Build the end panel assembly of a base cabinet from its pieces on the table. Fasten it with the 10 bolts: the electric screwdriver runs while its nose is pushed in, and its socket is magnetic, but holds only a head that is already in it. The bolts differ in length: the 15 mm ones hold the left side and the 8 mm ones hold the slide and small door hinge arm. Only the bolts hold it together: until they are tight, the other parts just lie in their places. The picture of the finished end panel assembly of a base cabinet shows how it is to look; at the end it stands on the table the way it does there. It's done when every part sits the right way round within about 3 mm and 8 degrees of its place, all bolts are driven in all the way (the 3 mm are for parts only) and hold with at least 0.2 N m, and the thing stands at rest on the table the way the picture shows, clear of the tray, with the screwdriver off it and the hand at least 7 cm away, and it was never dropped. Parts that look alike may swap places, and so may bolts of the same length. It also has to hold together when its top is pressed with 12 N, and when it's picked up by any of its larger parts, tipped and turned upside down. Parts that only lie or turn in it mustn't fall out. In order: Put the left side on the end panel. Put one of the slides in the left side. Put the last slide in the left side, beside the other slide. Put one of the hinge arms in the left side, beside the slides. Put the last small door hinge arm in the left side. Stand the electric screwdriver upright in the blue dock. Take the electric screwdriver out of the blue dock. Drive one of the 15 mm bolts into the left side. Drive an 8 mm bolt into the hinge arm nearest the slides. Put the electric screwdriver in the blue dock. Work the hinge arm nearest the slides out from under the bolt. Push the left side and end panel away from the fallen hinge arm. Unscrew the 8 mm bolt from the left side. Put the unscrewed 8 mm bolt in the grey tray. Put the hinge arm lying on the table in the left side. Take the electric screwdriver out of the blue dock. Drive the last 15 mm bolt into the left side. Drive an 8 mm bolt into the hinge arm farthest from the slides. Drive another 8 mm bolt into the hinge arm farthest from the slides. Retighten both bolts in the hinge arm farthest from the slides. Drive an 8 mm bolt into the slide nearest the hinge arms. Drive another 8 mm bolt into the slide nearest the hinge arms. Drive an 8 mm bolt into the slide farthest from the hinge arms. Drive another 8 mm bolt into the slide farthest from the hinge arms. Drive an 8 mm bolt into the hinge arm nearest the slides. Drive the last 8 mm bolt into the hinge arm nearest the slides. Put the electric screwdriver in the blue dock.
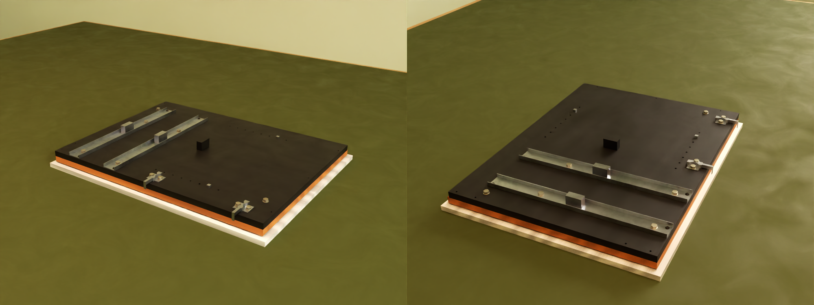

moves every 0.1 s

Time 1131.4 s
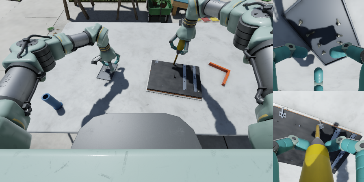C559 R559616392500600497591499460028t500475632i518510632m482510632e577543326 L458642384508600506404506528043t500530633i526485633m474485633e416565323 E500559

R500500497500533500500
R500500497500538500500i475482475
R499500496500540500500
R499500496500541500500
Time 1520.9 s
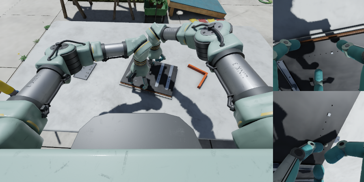C559 R528641388508598516550482585011t500499647i517510608m483510609e560555324 L506636347501600499400501501076t500546646i540477647m460477646e440570321 E500559

R502471498t500499501 L487466495500510500500
R500468499t500504498 L476466493500517500500
R500471499 L462467491500525501500
R500476499 L452468487500532501500
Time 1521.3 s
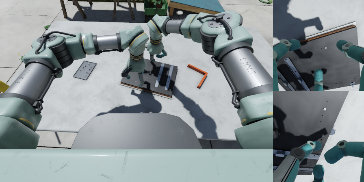C559 R529634388508599514550484585011t500498648i517510608m483510609e561549324 L502627345501600500401501512076t500546646i540477647m460477646e433562321 E500559

R500484498t500501499 L446469486500537501500
L443470486500540501500
L442471486499541501500
L442473486499542501500
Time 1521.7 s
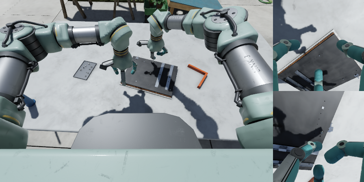C559 R529629388508599514550484585010t500500647i517510608m483510609e562546324 L484617341500600500415500552076t500546646i540477647m460477646e417553319 E500559

L445475485499539501500
L450477486500536500500
L461482488500529500500
L471485491500521500500
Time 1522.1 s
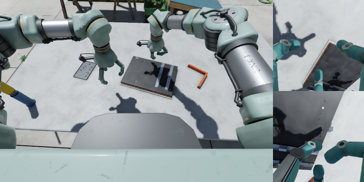C559 R529629388508599514550484585010t500500647i517510608m483510609e562546324 L468610337500600500441500581076t500546646i540477647m460477646e403545312 E500559

L483491494499513501500
L491494497
hold
hold
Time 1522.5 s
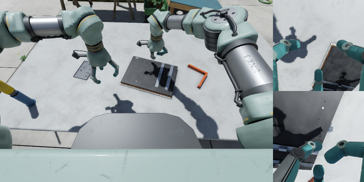C559 R529629388508599514550484585010t500500647i517510608m483510609e562546324 L464608336499600499450500587076t500546646i540477647m460477646e399543310 E500559

hold
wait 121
R502498496
R504496493500501500500
R510492488500502501500
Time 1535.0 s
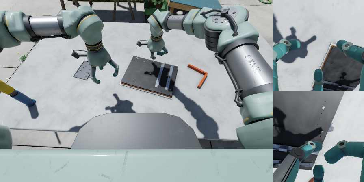C559 R529629387508599514551484585010t500500647i517510608m483510609e563546324 L463608336499600499451500587076t500546646i540477647m460477646e399542310 E500559

R516487481499504501500
R524481473499506502500
R530476465499508502500
R535472459498510502500 L503499500
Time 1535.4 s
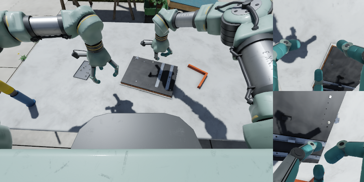C559 R535625381507599513555485582010t500500647i517510608m483510609e573540322 L463608336499600499451501587076t500546646i540477647m460477646e399542310 E500559

R538470455498511503500 L506501502501498500500
R541469453497512503500 L513503506501496500500
R542467452497512503500 L522506510501492500500
R542466451497511503500 L533509516500488500500
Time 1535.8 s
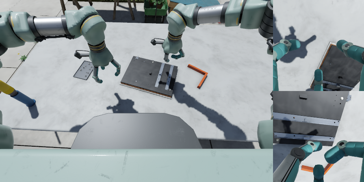C559 R546616368506599510565488575010t500500647i517510608m483510609e591530316 L466609338499600500448500585076t500546646i540477647m460477646e402543312 E500559

R542465450497511503500 L544513521500484500500
R541465450497511503500 L552516526500482500500
R541466450497512502500 L558517529500480500500
R540467450497512502500 L561518530501478500500
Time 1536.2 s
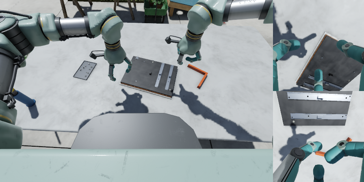C559 R559606353504600508573492567010t500500647i517510608m483510609e607523305 L480614346499600499434500575076t500546646i540477647m460477646e416548319 E500559

R540467449497512502500 L562518531501478500500
R539467449497512502500 L562518531501477500500
R539467450497511502500e539487451 L562518531501478499500
R539467451496511502500e538494451 L560518531501478499500
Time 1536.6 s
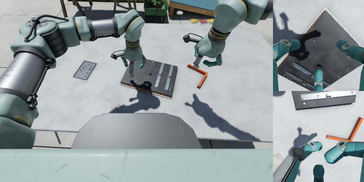C559 R571596338502600505581496558010t500500647i517510608m483510609e621518290 L499619356499600498418500557076t500546646i540477647m460477646e437553323 E500559

R538468453496511502500e536502450 L557519530501479499500
R535470456496511502500 L551519527501481500500
R530473462497509501500 L544520522501484500500
R524477469498507501500 L534520516501487500500
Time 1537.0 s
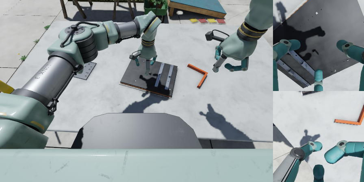C559 R582587325500600501587499549010t500500647i517510608m483510609e632519275 L515625365499600498408500539076t500546646i540477647m460477646e460558323 E500559

R517482477498505500500 L522521510
R510487485499504500500 L512522505501495500500
L506522502
R501496496 L502520500
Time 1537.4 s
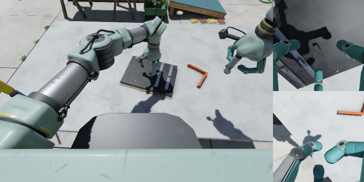C559 R586582320499600500590500544010t500500647i517510608m483510609e635519268 L521632368499600498405500532076t500546646i540477647m460477646e471562320 E500559

L500517499
L499514498
L499510498
hold
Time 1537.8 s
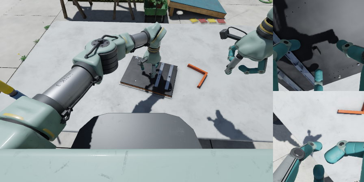C559 R587582319500600500590500544010t500500647i517510608m483510609e635519268 L522637368499600499405500532076t500546646i540477647m460477646e474565318 E500559

hold
hold
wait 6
L498500498
L498503498
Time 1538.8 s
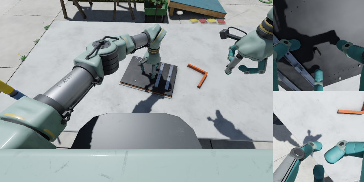C559 R587582319500600500590500544010t500500647i517510608m483510609e635519268 L522638368499600499405500532076t500546646i540477647m460477646e474565318 E500559

L499506498
L499507497
L499508497
L498508498
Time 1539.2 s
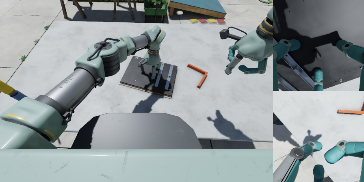C559 R587582319500600500590500544010t500500647i517510608m483510609e635519268 L522640368499600499405500532075t500546646i540477646m461477646e475567317 E500559

L498509497
Lm499499501
R499499500 L498508497
L498507497
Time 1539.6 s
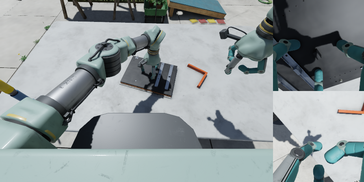C559 R587582320500600500590500544010t500500647i517510608m483510609e635519269 L522640369500600499405500532076t500546646i540477646m461478646e476567318 E500559

Lm499499502
Lt500500501i499500501
hold
Lm498498502
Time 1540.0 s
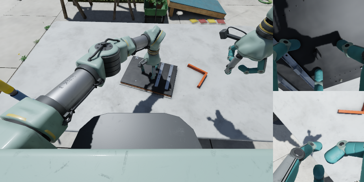C559 R587582320500600500590500544010t500500647i517510608m483510609e635519269 L522640369500600499405500532075t500546647i540477646m461478646e476567318 E500559

hold
L497507497i499499501
hold
Lm497497502
hold
Li498499501
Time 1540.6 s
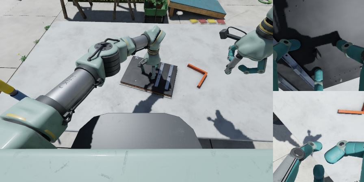C559 R587582320500600500590500544010t500500647i517510608m483510609e635519269 L522640369500600499405500532075t500546647i540477647m461478647e475567318 E500559

hold
Lt500500499
hold
Lm496497501e508500497
L498507497
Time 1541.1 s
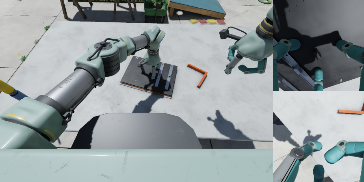C559 R587582320500600500590500544010t500500647i517510608m483510609e635519269 L522640369501600499405501532075t500546646i540477647m461477647e475567318 E500559

hold
L498507497i498500501
L498507496
L497507495m496496501
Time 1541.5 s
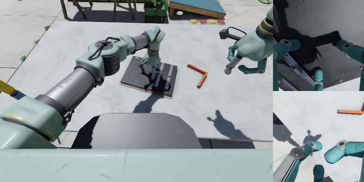C559 R587582320500600500590500544010t500500647i517510608m483510609e635519269 L522640369501600499405501532075t500546646i540477647m461478647e476566318 E500559

L497507493
L497507491m496496501
L497507490
L496507488500500501500i501500501m499498501
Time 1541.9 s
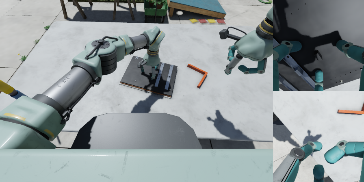C559 R587582320500600500590500544010t500500647i517510608m483510609e635519269 L522640368501600499405501532076t500546646i536477647m457476647e473566319 E500559

L496507486
L496507484i505499500m503498500
L496507482i508499500m506498500
L495507481i511499501m509498500
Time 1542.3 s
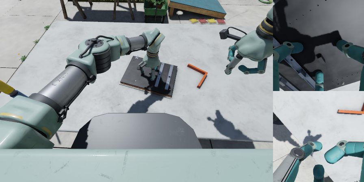C559 R587582319500600500590500544010t500500647i517510608m483510609e635519268 L521640364501600500405501531077t500546646i534478645m453475647e468566320 E500559

L495507480t500500501i511498502m510499501
L494507479i511498502m510501500
L494508479i511497502m510502500
L494508478m508503500
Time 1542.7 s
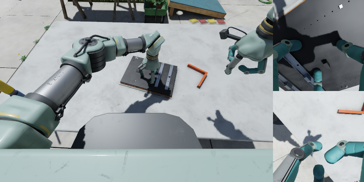C559 R587582319500600500590500544010t500500647i517510608m483510609e635519268 L520640360500600500405500532075t500546647i538478646m460475646e463565321 E500559

L494508478i508497501
L494508478m504502500
L494508478i509496501m504502500
L494508478t500501500
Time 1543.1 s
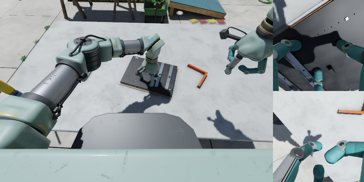C559 R587582319500600500590500544010t500500647i517510608m483510609e635519268 L519640355500600500405500532074t500546647i538478646m460476646e459565322 E500559

L494508478
L494508479i509496502
L494507480i507497502
L495507481i503499501m501500500
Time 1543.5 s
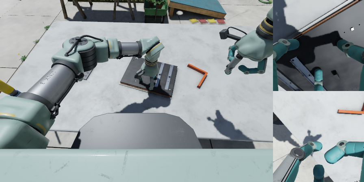C559 R587582319500600500590500544010t500500647i517510608m483510609e635519268 L518640349500600500405500532077t500547647i542476647m462478646e455566322 E500559

L495507482t500499500i501500501
L495508483m500500501
L495508483
L495508484m502499501
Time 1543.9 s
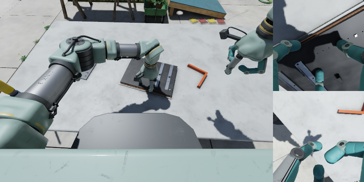C559 R587582319500600500590500544010t500500647i517510608m483510609e635519268 L518640346500600500405500532076t500546647i538477647m457478646e453566322 E500559

L496508485i505500500
L496507488i499501499
L496506489
hold
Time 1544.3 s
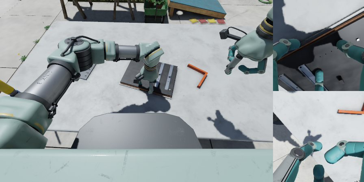C559 R587582320500600500590500544010t500500647i517510608m483510609e635519268 L517640344500600501405500532078t500546646i541477647m457477647e451566322 E500559

L497507491m506500500
L497508493i499500500
Lm508500500
Lm509500500
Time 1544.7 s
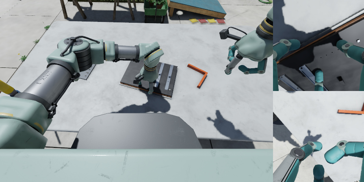C559 R587582319500600500590500544010t500500647i517510608m483510609e635519268 L517641343500600501405499532078t500546646i540477647m458477646e451566322 E500559

L498509494m509500500
hold
Lm509500501
hold
Lm509501501
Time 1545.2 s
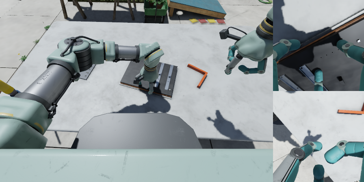C559 R587582320500600500590500544010t500500647i517510608m483510609e635519268 L517641343500600502405499532077t500546646i540477647m459477646e451566322 E500559

Lt500499501e504499500
hold
hold
hold
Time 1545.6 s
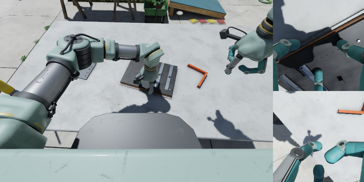C559 R587582320500600500590500544010t500500647i517510608m483510609e635519269 L517640343500600502405499532077t500546647i540477647m460477647e451564323 E500559

Lm509501500
L497508495m506501500
L497507496m501501500
L497505496
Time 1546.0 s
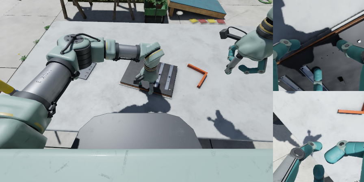C559 R587582320500600500590500544010t500500647i517510608m483510609e635519269 L517640343499600501405499532074t500546647i540477647m463477646e452564323 E500559

L498502496m500501501
L498496496m500501501
L498489497m499500501
L497481498m499500501
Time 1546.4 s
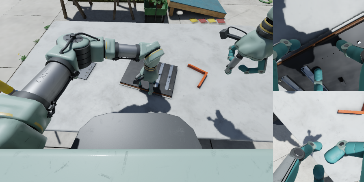C559 R587582319500600500590500544010t500500647i517510608m483510609e635519268 L517640342499600500405499532074t500546647i540477647m462477647e451563323 E500559

L495472500t500500499m499500500
L488468502m498500500
L478468504
L465469507t500501500
